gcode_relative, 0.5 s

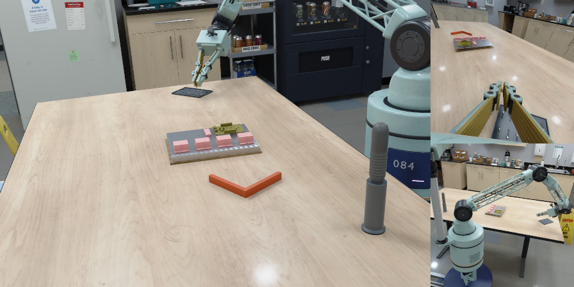R -126 -818 79, 82 0 -57, 1 -100 1, 6. Base. Camera 1488 56 550, -83 -42 -38, -43 90 -6

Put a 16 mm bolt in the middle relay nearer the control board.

G91 G1 X91.4 Y62.3 Z21.0 A-0.2 B12.4 C6.6 S0.0
